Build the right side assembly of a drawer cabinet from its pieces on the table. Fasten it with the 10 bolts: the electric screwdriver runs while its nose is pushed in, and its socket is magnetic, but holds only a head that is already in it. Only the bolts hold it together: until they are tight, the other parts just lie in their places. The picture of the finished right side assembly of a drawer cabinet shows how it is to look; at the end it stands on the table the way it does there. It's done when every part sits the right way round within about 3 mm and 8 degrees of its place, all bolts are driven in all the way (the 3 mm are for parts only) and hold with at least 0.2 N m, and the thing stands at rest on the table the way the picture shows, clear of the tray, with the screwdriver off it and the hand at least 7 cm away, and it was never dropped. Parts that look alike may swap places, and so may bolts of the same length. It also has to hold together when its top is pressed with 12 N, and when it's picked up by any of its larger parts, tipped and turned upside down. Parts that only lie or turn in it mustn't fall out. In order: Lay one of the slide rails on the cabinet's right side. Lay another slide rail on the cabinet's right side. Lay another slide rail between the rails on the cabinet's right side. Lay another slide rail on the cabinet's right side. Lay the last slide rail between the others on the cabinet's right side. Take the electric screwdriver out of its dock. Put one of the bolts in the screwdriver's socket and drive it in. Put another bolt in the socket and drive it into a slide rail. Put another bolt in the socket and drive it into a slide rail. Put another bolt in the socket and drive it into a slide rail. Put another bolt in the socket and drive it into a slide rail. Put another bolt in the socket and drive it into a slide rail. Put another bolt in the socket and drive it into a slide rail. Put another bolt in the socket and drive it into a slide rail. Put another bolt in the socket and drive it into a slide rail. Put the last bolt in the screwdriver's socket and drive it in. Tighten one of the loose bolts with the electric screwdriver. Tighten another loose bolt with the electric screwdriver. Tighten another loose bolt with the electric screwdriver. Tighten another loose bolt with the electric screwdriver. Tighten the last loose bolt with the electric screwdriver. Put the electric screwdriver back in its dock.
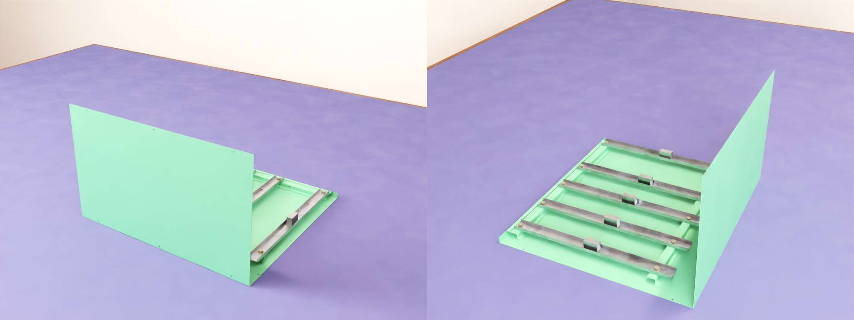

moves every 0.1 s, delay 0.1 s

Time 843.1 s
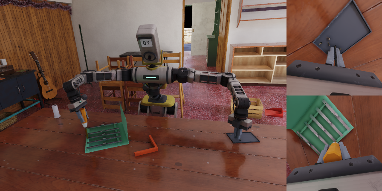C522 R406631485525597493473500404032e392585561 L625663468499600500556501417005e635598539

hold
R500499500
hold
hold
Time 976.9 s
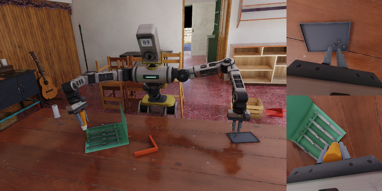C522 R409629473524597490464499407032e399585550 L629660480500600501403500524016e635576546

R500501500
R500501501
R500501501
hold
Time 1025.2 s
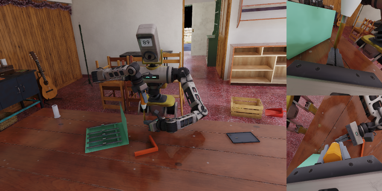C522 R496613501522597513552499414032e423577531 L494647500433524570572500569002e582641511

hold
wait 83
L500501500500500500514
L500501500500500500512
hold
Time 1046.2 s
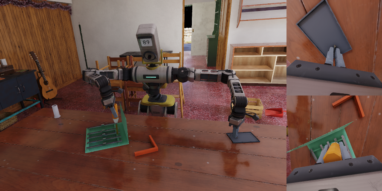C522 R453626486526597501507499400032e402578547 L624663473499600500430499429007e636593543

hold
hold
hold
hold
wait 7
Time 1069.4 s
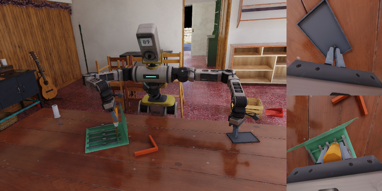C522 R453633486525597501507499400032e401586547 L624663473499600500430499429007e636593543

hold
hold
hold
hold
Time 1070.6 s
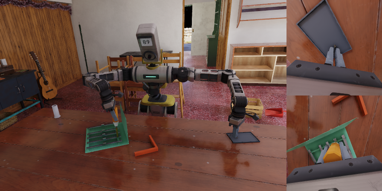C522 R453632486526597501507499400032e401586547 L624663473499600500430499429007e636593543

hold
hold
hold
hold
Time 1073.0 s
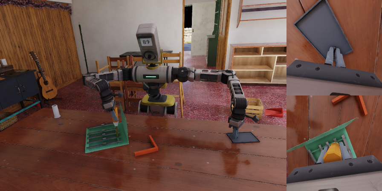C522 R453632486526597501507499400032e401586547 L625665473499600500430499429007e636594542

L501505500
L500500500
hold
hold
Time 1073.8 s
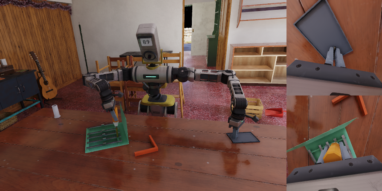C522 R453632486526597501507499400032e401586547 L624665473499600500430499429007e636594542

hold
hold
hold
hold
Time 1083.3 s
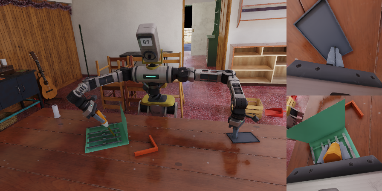C522 R435631483563577512509508401032e399595549 L624665473499600500430499429002e636594542

L482485503500509500500
L472487505500517500500
L464490506500526500500
L460493507500531500500
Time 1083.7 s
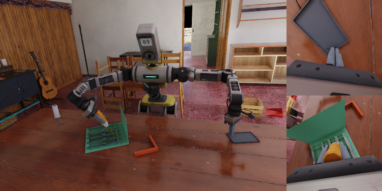C522 R435631483563577512509508401032e399595549 L617659474499600500420499439002e637593543

L459495507500533500500
L459495507500534501500
R500498500 L459496506500534501500
R500494500 L459497507501534500500
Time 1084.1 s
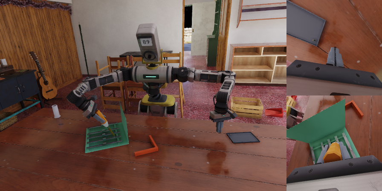C522 R435631483563577512509508401032e399595549 L600656477499600500401499484002e635596540

R500488500 L459497507500534500500
R501477500499499502500 L460497507500534500500
R502466501499497503500 L460497507500534500500
R506457503499495504500 L459498508500534500500
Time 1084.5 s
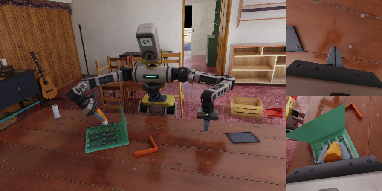C522 R435624483561578512510507401032e400590548 L580654481500600501409500541002e630604531

R510454504499494504500 L459499507500533500500
R515453505498494505500 L460499507500533501500
R519455506498494505500 L460499507501534501500e478512476
R524458508498494505500 L459499507500534500500
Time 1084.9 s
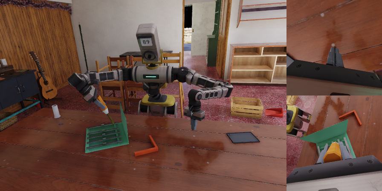C522 R440605485554583515518506402032e404580545 L563654484500600501440499580002e621611521

R528462509498494505500 L459499507500534500500
R532465511498493505500e513472497 L459499507499534502500
R535468511497493505500 L458499507499534506500
R538473511497494505500 L455499507500534515500
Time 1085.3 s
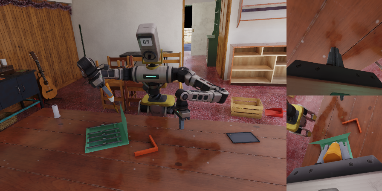C522 R451591489547586517526505403032e408572543 L547653486499600501481499598002e612615513

R541479511498494504500 L454498508503533523500
R543484512498494504500 L453497510507533529500
R545490513497494504500 L453496512511533532500
R545499513497494504500 L454496514515532532500
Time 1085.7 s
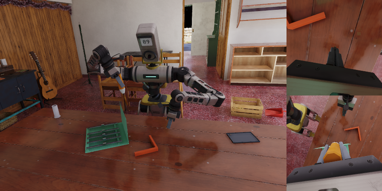C522 R471581494538591517535503406032e417563540 L525653491467593516538498592002e605621511

R544508512497494504500e518491493 L456495515518529530500
R540519511497494504500 L457494514521521528500
R535528510496494504500 L459493513522513526500
R526537507496494504500 L464492510522506525500
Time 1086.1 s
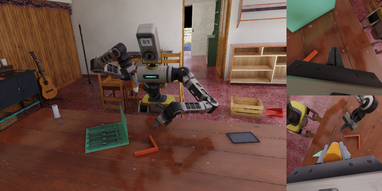C522 R487585499531594516542502409032e422561537 L508651496447567551568499573002e595629509

R517540505497494504500 L471493507521501522500
R509537503497495504500 L481495504517499516500
R504531502498496503500 L489497503511500510500
R501520501 L495498501505500505500
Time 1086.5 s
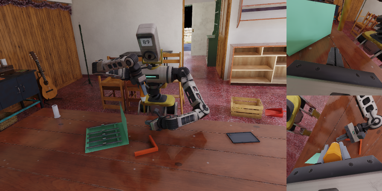C522 R496603501523596513550500414032e425566533 L495647500433527569572500569002e583640512

R500511500499499500500 L498499500
R499504500 L500500500
hold
R500499500
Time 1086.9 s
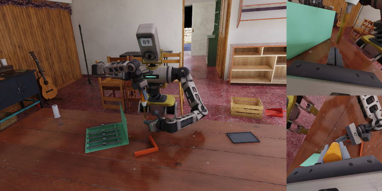C522 R496608501523597513552499414032e424568533 L494647500433523570572500569002e582640512

hold
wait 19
R500500500
R500501500
R499502500
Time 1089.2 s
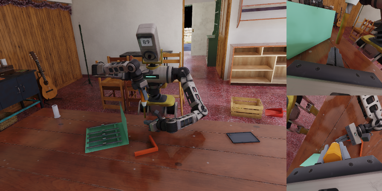C522 R496608501523596513552499414032e424568533 L494647500433524570572500569002e582640512

hold
R500501500
hold
R500501500 L500499500
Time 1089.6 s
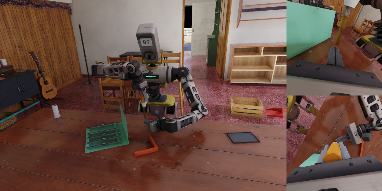C522 R496609501523596513552499414032e424568533 L494647500433524570572500569002e582640512

hold
R499501499
hold
R500500500
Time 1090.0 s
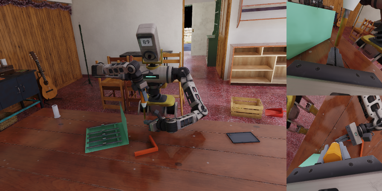C522 R496610501523596513552499414032e423568533 L494647500433524570572500569002e582640512

R500500500
R500501500
R499501500
R499501500
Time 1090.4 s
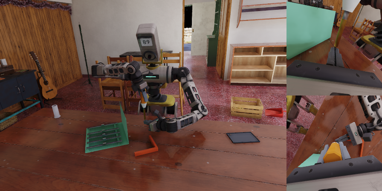C522 R496611501523596513552499414032e423569533 L494647500433524570572500569002e582640512

R500501500
R500501500
hold
R500500500
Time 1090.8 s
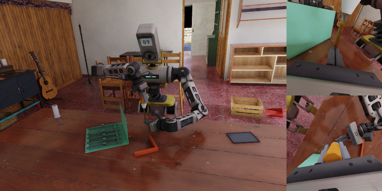C522 R496611501523596513552499414032e423569533 L494647500433524570572500569002e582640512

R500501500
hold
R500502500
hold
R500499500 L500499500500500500500
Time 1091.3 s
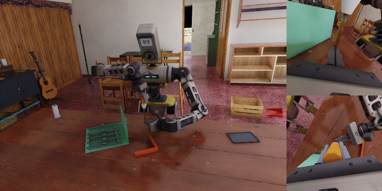C522 R496612501523596513552499414032e423570533 L494647500433524570572500569002e582640512

hold
hold
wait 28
R499500500
hold
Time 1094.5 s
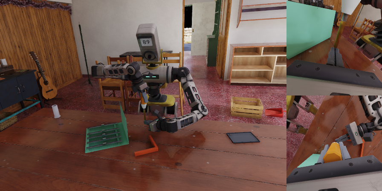C522 R496612501523596513552499414032e423569533 L494647500433524570572500569002e582640512

hold
R499500500
hold
hold
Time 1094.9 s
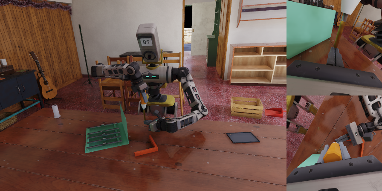C522 R496612501523596513552499414032e423570533 L494647500433524570572500569002e582640512

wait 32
R501503500
R501505500
R501506500
R501505500
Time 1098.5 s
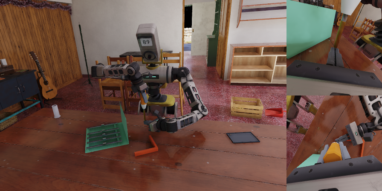C522 R496612501523596513552499414032e423570533 L494648500433525570572499569002e583640512

hold
hold
R501503500
R501501500
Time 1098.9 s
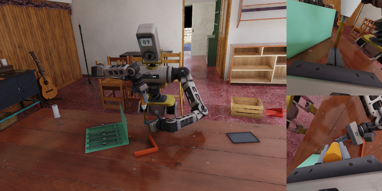C522 R496613501523596513552500414032e423570533 L494648500433525570572500569002e583640512

R501498500
R501496500
R500496500
hold
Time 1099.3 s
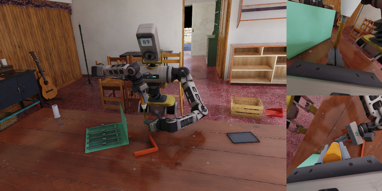C522 R496612501522597513552500414032e423570533 L494647500433524570572500569002e582640512

hold
hold
hold
hold
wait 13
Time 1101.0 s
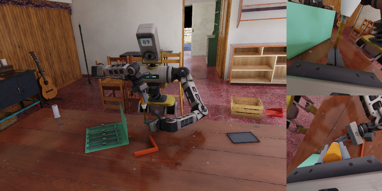C522 R496612501523596513552499414032e423570533 L494647500433524570572500569002e582640512

hold
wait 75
L500501500500500500514
L500501500500500500512
hold
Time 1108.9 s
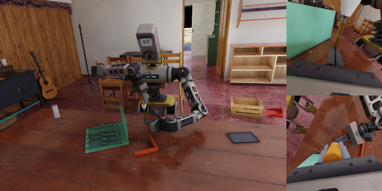C522 R496612501523596513552499414032e423570533 L494647500433524570572500569016e582640512

hold
hold
R500495500 L502499498
R500490501 L505498495
R498479500500502500500 L507499494497500497500
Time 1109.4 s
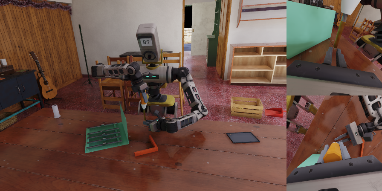C522 R496611501523596513552499414032e423569533 L495647499433524570572500569014e583640511

R495468497500505500500 L508500496493500494500
R488460493500509500500 L514502497487500488500
R480457490500512500500 L523505496481500481486
R471460486500515500500 L529506493478496477500
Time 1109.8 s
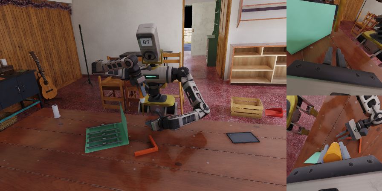C522 R493599499524596511545499411032e424564535 L499647497436537567572500569014e586636510

R464466483500516500500 L534507491477491475500
R459474480500516500500 L537506490478483472500
R456481478500516500500 L537504489480474470500
R454488477500516500500 L538504489483468469500
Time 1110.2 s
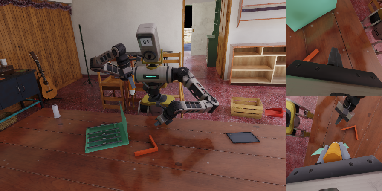C522 R476584491526596505521500402032e419558541 L515650493453582534557498582000e603622509

R454493477499515501500 L540503490486466467500
R454499477499515501500 L541502491491465469500
R453504477500516500500 L540501493496464474500e500485494
R453509477500516500500 L538501495500464482500e508485500
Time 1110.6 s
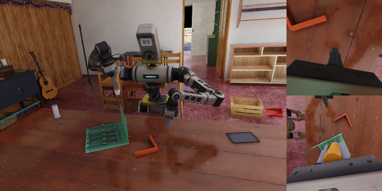C522 R459581483526597499501499400032e417559542 L530651489484599503516499599000e605616508

R454511478500516501500 L536501496501464491500
R456515478500516501500 L535501497501464497500
R457520478500516500500 L534501497501464499500
R459525478500516500500 L533501497501465500500
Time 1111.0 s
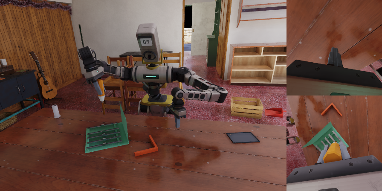C522 R436588472525597493474500403032e414563542 L547652487500600500456500590000e615611513

R461529480500516501500 L533501497500465500500
R466534483500515501500 L534501497500464500500
R469538485499516500500 L533501496500464500500
R474541487499516500500 L533500497500465500500
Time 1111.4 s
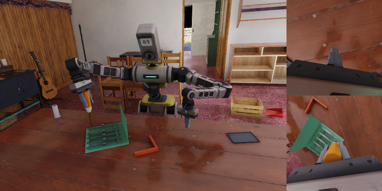C522 R421599465523597489455500411032e414568540 L560652486500600501420499560000e622608521

R480543490500514500500 L533500497500465500500
R489541494500511501500 L534501497500464500500
R494535497500508501500 L534501496500464500500
R498524499500504500500 L534501497500465500500
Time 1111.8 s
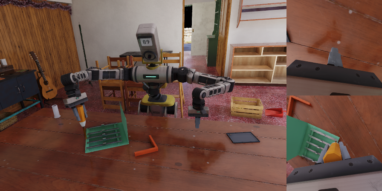C522 R412618460520597483437500422032e409577540 L574653485499600501401499511000e630602530

R500514500 L534502497500465500500
R500507500 L533502497500465500500
L533502496500465499500
R501500500 L533502497500465499500
